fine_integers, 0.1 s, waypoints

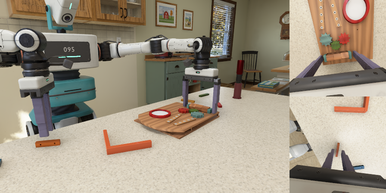R 445 -194 54, 0 0 -100, 87 -50 0, 30. L 600 376 39, 0 1 -100, -100 -6 0, 128. Base. Camera 1036 -296 283, -74 62 -25, 64 76 -2
44455,-19388,5353,27191,15727,45,3000,59965,37555,3882,-22878,21459,36,12800,0,0,0

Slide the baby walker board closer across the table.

44485,-19392,5393,27191,15728,46,3000,59970,37611,3969,-22881,21460,26,8800,-4,0,1
